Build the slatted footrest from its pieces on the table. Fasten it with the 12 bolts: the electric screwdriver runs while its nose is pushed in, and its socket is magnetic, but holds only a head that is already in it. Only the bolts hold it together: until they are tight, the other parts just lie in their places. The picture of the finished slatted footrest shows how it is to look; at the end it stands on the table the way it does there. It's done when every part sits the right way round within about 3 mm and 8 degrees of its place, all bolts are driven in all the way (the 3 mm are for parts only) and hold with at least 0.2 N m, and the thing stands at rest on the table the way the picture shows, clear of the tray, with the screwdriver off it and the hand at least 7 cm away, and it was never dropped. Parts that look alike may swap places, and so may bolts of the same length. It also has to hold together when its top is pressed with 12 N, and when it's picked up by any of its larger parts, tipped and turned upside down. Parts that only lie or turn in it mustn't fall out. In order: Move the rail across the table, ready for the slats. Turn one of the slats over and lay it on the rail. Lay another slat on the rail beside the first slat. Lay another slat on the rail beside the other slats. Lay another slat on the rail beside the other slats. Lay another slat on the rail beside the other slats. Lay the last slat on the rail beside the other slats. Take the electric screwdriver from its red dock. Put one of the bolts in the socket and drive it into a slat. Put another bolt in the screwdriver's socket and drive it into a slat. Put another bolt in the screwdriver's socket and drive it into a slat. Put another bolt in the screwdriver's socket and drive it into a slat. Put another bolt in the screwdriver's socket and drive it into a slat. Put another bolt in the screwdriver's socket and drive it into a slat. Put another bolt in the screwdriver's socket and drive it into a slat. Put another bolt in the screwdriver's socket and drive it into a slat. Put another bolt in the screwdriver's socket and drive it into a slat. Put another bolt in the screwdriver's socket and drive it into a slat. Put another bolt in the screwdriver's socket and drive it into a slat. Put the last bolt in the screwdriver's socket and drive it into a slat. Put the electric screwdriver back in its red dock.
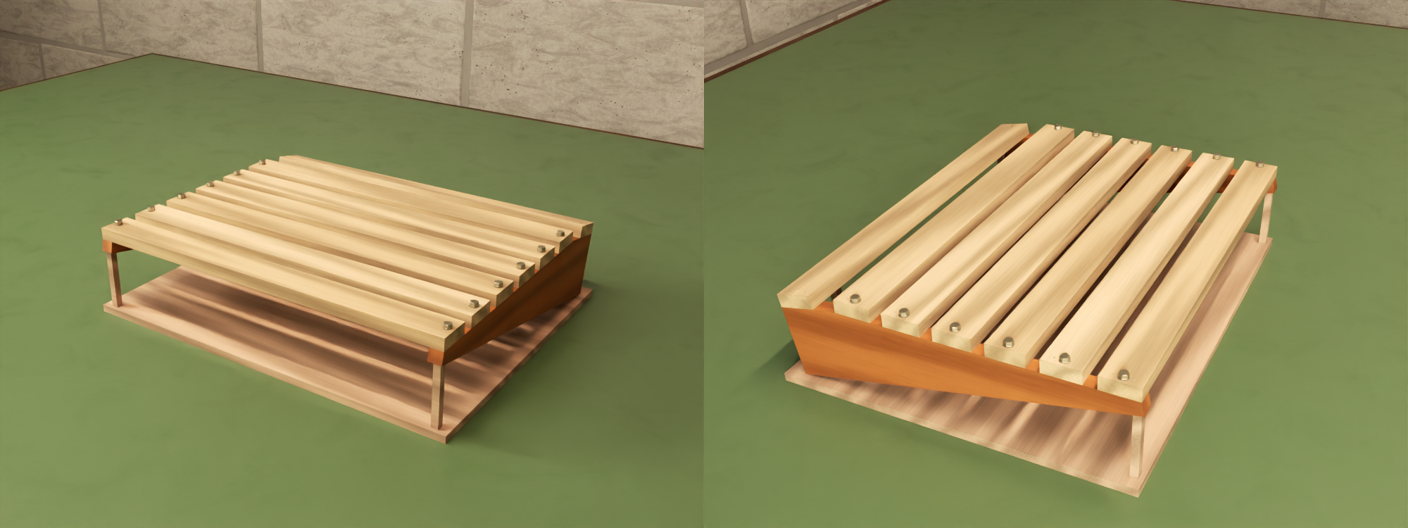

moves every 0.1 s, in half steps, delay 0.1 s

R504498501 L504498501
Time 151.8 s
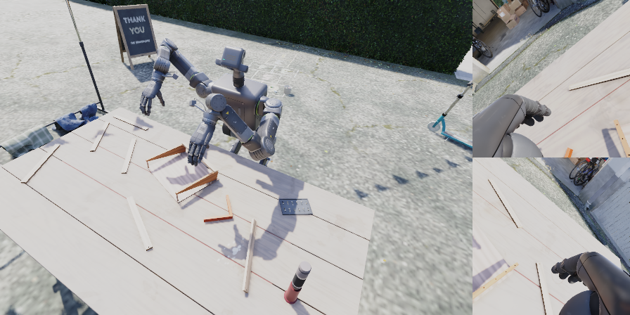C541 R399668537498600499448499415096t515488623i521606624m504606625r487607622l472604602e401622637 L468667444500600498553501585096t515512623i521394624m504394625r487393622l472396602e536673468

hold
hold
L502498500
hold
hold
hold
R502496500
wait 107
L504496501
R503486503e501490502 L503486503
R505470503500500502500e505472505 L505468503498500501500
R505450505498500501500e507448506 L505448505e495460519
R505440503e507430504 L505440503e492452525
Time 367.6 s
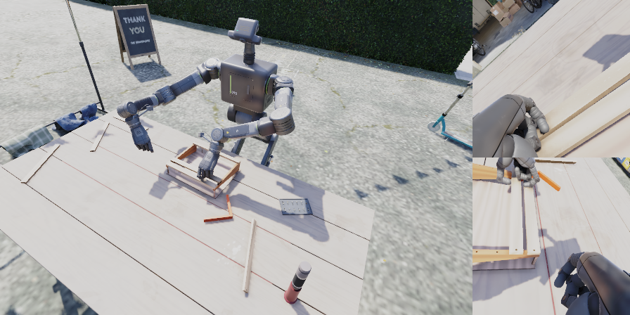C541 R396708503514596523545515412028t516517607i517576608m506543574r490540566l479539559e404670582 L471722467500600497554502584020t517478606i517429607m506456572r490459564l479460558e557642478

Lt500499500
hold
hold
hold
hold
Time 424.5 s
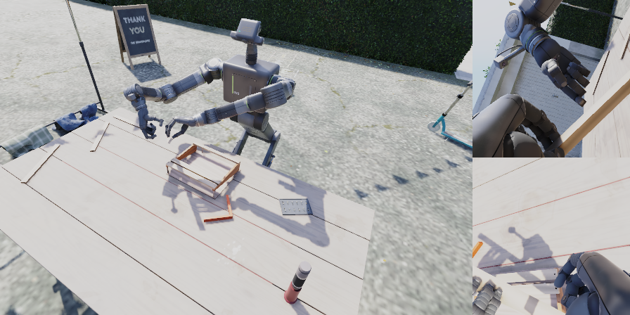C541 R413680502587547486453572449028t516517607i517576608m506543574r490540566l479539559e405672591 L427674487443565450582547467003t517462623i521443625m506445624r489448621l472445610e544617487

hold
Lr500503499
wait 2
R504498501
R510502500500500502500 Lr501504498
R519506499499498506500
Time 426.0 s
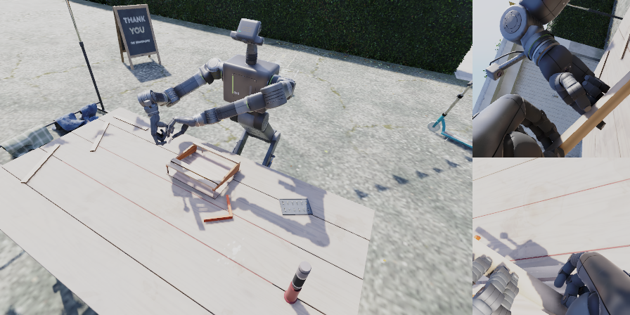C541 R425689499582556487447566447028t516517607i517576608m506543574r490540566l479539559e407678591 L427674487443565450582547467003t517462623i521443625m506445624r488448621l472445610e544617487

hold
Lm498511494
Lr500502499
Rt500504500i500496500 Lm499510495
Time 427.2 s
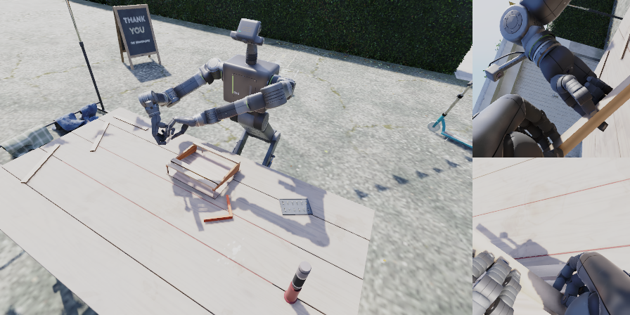C541 R426689499582556488447565446018t516523606i517568607m506543574r490540566l479539559e407678591 L427674487443565450582547467003t516462623i521443625m504445624r488447621l472445610e544617487

Rt501507498i502491497m500500497l501500497 Lm501509495
Rt500506498m500500497r500500497l501500497
Rt500507498i501493498m500500497r500500497l500500497
Ri501492498m500500497 Lr500504498
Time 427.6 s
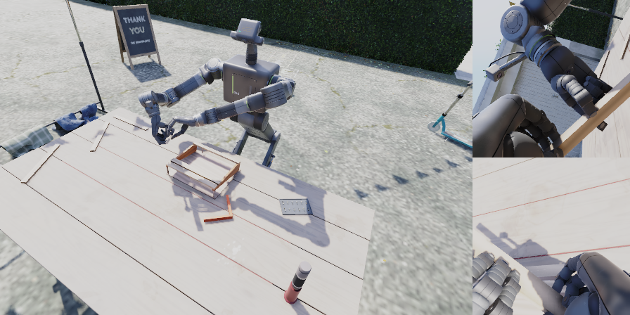C541 R426689499582556488447566446012t517527605i518564606m506543570r490540562l480539556e407678591 L427674487443565450582547467003t516462623i521443625m504445624r489447621l472445610e544617487

Rt501507499m500500497r500501497l500500498
Rt501507498i501490497m500500497l500501498
Rm500500497r500501497 Lt500468483r500505498
Rm500500497r500501497l500501498
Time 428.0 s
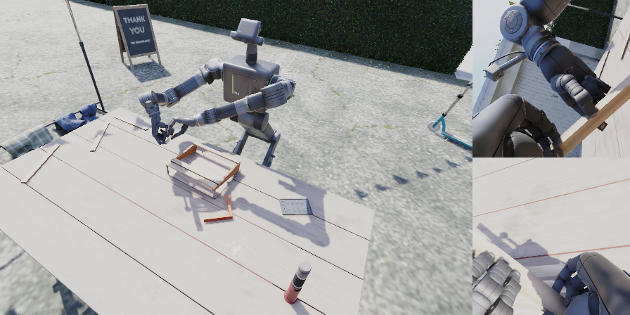C541 R426689499582556487447565446011t517528606i518564608m506543566r490541559l479540553e407678592 L427674487443565450582547467003t516462623i521443625m504445624r488446622l472445610e544617487

Ri502490495
Rm500501498r500501498l500501499 Lr501506497
Rr500501499
Rm500501499l500501500
Rm500501499r500501499
Lr500505498
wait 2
Lr501506497
hold
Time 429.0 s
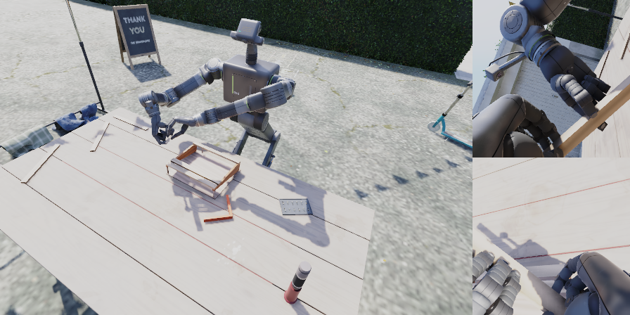C541 R426689499582556487447565446012t517528607i518564608m506545562r490543556l479541551e407678592 L427674487443565450582546467003t516462623i521443625m504445624r488447621l472445610e544617487

hold
hold
Lr500505498
hold
Lt499468483
Lr501506497
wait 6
Lt498474488i499520490m500508496r500505498
Rt500506497 Lt496481492i499517492m500506497r500504498
Lt498489496i500509496m500503498r500502499
R504498501 Lt501498499i503501500m501500500r501500500
Lt501500499i501499500m501499500r501499500l500499500
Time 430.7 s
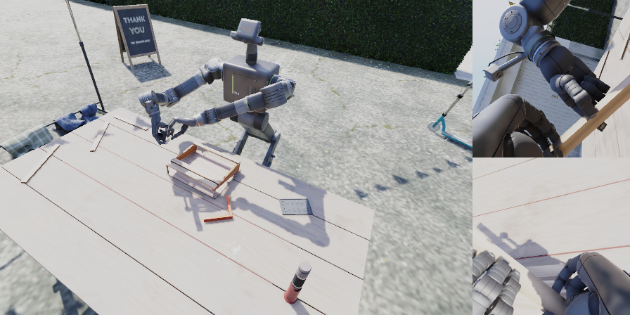C541 R426689499582556487447565446012t517528607i518564608m506545562r490543556l479541551e407678591 L427674487443565450582546467005t515463623i520442625m503444624r488447621l472445610e544617487

Lt501501499i501498500m501498500r500498500l500498500
Lt500501500i500498500m500498500r500497500l500497500
Lt500501500i500497500m500497500r500497500l500496500
Lt499507500i500493500m500493500r500491500l500492500
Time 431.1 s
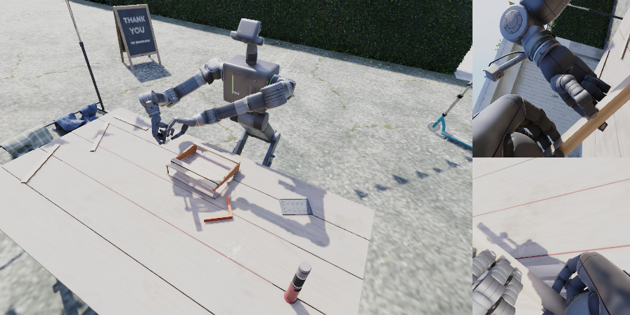C541 R426689499582556488447565446012t518528606i518564608m506545562r490543556l479541551e407678591 L427674487443565450582547467010t516465623i521440625m504442624r488444621l472442610e544617487

Lt499510501i500491501m500490501r500491500l500486500
Lr499490500l499489500
Li500497500r499493500l500492499
Lm500498500
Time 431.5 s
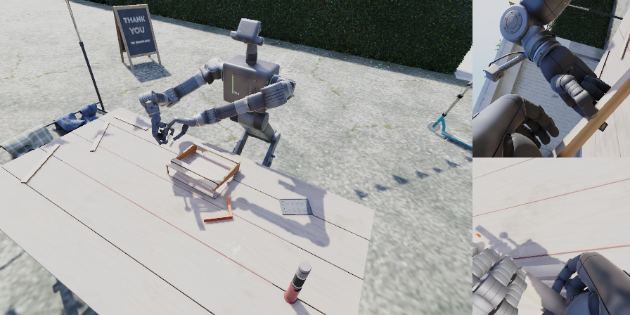C541 R426689499582556488447566446012t518528606i518564608m506545562r490543556l479541551e408678591 L427674487443565450582547467028t515475624i521431626m504432625r488433621l472429609e544617487

Ll501499500
Lt500504500i500496500m500495500r500496500l500496500
Lt500505500i500494500m500494500r500494500l500495500
Lr500495500
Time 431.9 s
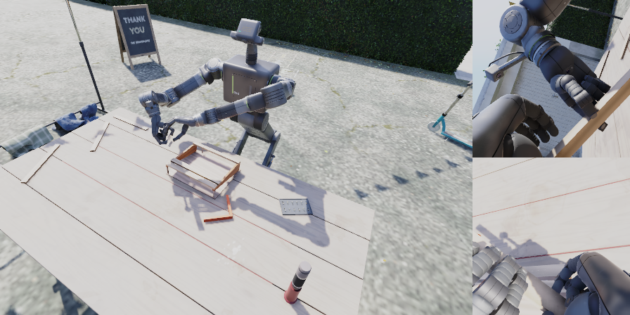C541 R426689499582556488447566446012t518528606i518564608m506545562r490543556l479541551e407678591 L427674487443565450582547467032t515477624i521430625m504429625r487429621l472427609e544617487

hold
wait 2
L504496501t500503500i500498500m500498500r500498500l500498500
L507494504
L513488507
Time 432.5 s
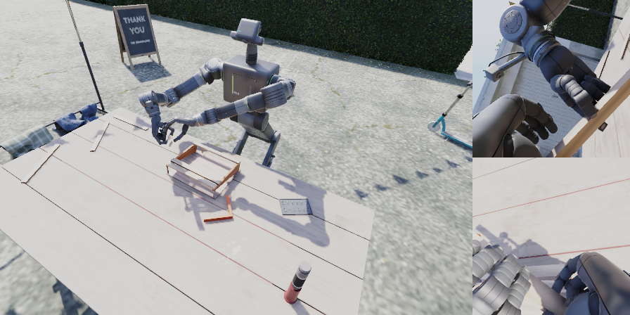C541 R426689499582556488447566446012t518528606i518564608m506545562r490543556l479541551e407678591 L428674487443565450582547467041t515481624i521425625m504425625r487424621l472422609e544617487

L519478515
Rt499506498 L528468521
Ri502490494 L537462526502496499500
L546466524509490498500
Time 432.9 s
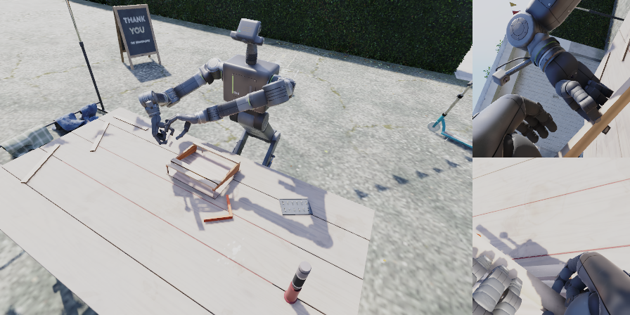C541 R426689499582556488447566446012t517528607i518564608m506545562r490543556l479541551e408678591 L431670490443565450582547467044t514483624i521424625m504424625r487423621l472422609e548611488

L551476519515482498500e523454514
R504500499499500504500 L556490508521474497500
R511502497498496510500 L560504499528464495500
R523506491494492517500 L562512493535458492500e514470512
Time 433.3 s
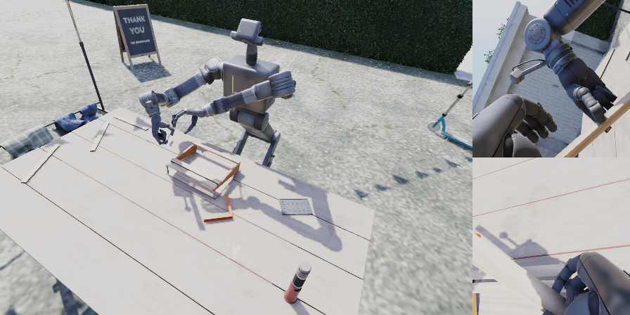C541 R426689499582557488447565446012t517528607i518564607m506545562r490543556l479541551e407679591 L440666493449570450586548481044t514483624i521424625m504424625r487423621l472421609e552605490

R534510488491486527500 L565518487539454491500
R545516486488482538500 L565518485539454493500e516476510
R553520485487480544500 L565520485537454493500
R558522484486478548500 L564518485537454493500
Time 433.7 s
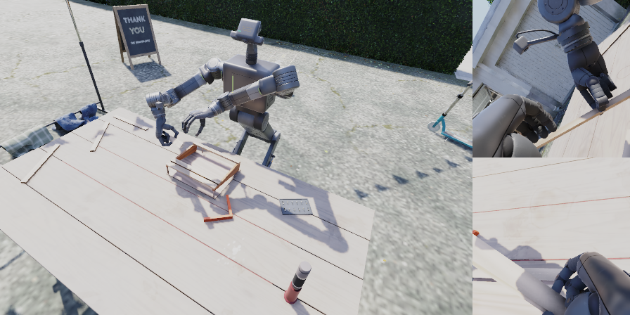C541 R431692497571569491441552438012t517528607i518564607m506545562r490543556l479541551e408679590 L453670490467584457588544519044t514483624i521424625m504424625r487423621l472421609e555600491

R558522484485476550500 L564518483539452491500
R555522485485476550500 L564518483539454491500e525490500
R557524485483476549500 L564518485539454491500
R555528487484478548500 L565520485537454493500
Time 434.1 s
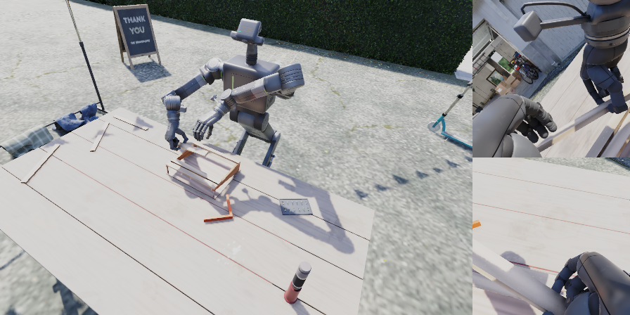C541 R442698493542590492440521423012t517528607i518564607m506545562r490543556l479541551e411680585 L469676486485596476575527560044t515483624i521424625m504424625r487423621l472421609e562598491

R548536489487482542500 L566522484537454493500e534504496
R537536491490486532500 L569524480537454491500
R526538494493490521500 L567522480539454491500
R517534498495494511500 L566520484539454493500
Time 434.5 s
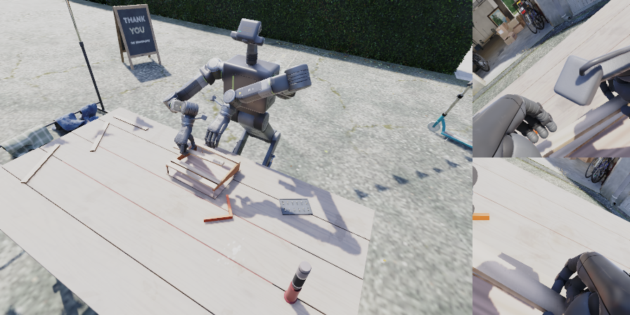C541 R449705491519597489446501416012t517528607i518564607m506545562r490543556l479541551e414682582 L481681484493600496556507583044t514483624i521424625m504424625r487423621l472421609e567599491

R508526500499498506500 L565520485537454493500e541514492
R504516501 L568520484537454491500
R500506502 L568520482539454491500e552540482
L568524482539454493500
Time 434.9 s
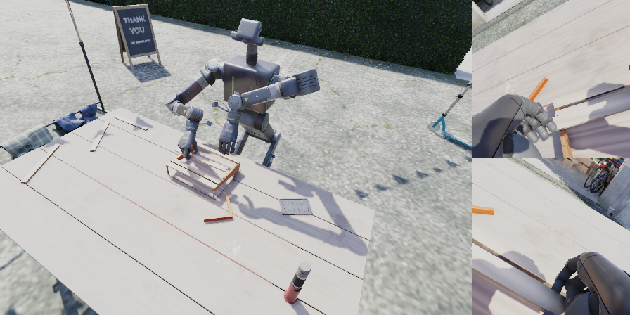C541 R451710490514598487449496414012t517528607i518564607m506545562r490543556l479541551e415685583 L495686481495598521526481595044t515483624i521424625m504424625r487423621l472421609e576602489

L570526483539454493500
L567526486537456493500
L558520490533462492500
Rt500506497 L547514493526468494500e536536497
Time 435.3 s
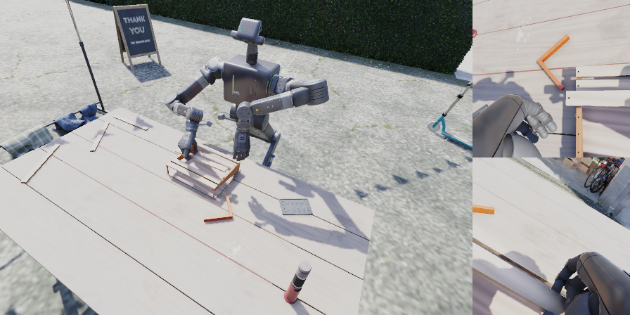C541 R451711490514598488449496414012t517528607i518564607m506545562r490543556l479541551e416684583 L511692479488588546492452588044t514483624i521424625m504424625r487423621l472421609e589612486

L532508496517478496500
L521504497511486497500e519526497
hold
hold
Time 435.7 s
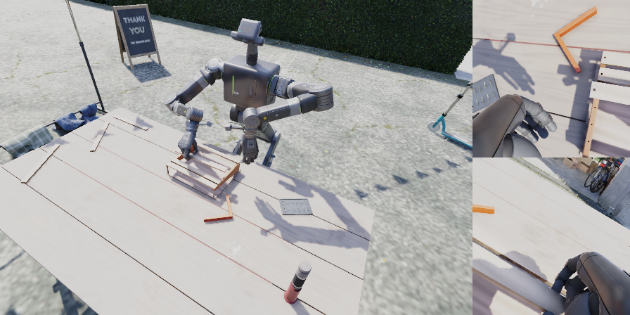C541 R451711490514598487449496414012t517528607i518564607m506545562r490543556l479541551e415685583 L517694478483582555478443579044t515483624i521424625m504424625r487423621l472421609e594617485

hold
hold
hold
hold
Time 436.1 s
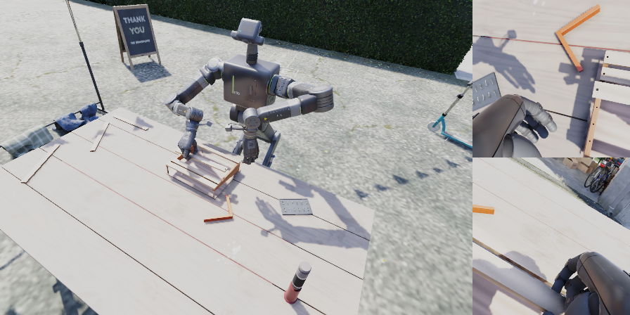C541 R451711490514598488449496414012t517528607i518564607m506545562r490543556l479541551e415685583 L517694478483582555478443579044t515483624i521424625m504424625r487423621l472421609e594617485

hold
hold
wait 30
Rt500506498
hold
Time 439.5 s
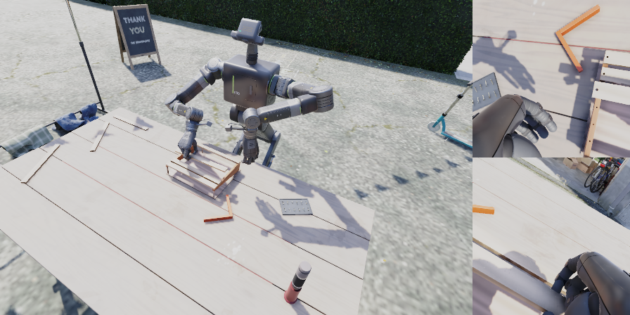C541 R451711490514598488449496414012t517528607i518564607m506545562r490543556l479541551e415685583 L517694478484582554478443579044t515483624i521424625m504424625r487423621l472421609e594617485

hold
hold
L500500502500500502500
R499502504500500502500 L501502504503496505500
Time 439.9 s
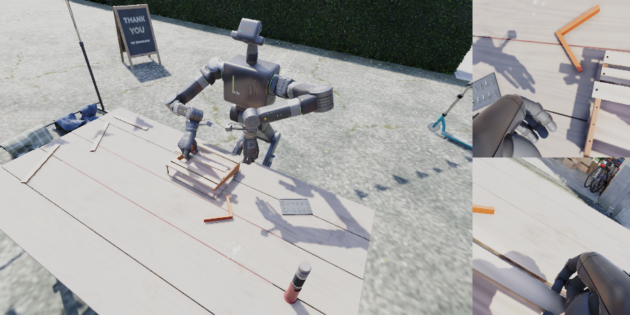C541 R451711490514598488449496414012t517528607i518564607m506545562r490543556l479541551e415685583 L517694478483582554478443579044t515483624i521424625m504424625r487423621l472421609e594617485

R497510505501502504500 L503506505506492510500
R494518509500504508500 L507512506512486517500
R493522511501504511500 L509520506518480525500
R493524511501502511500 L513526507523474533500
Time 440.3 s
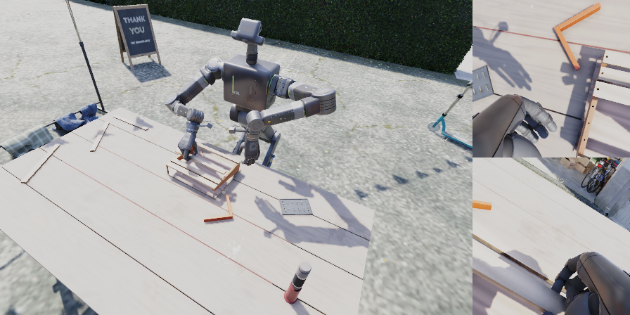C541 R450714491509599488447494415012t517528607i518564607m506545562r490543556l479541551e416686584 L517697479470575559478435573044t515483624i521424625m504424625r487423621l472421609e600622486

R496526507500502508500 L512528509526472535500
R499522506500502506500 L512526509525474533500
R500516502503502505500 L508524508520478528500
R500510502504500507500e501494488 L504518507513484522500
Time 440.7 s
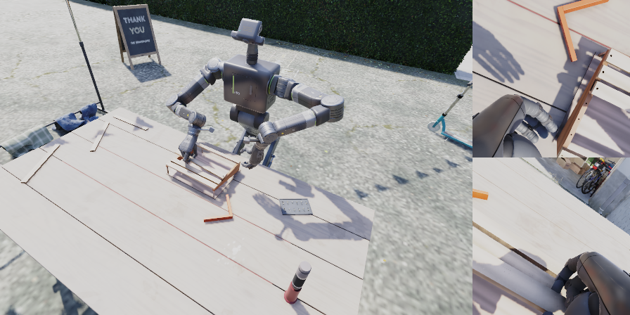C541 R449719492504599489446493416012t517528607i518564607m506545562r490543556l479541551e417687584 L518702481444555562483420557044t515483624i521424625m504424625r487423621l472421609e612631490

R500508502506500510500 L501510504509488515500
R500504502507500514500
R502502500509500515500
R501502502509500515500
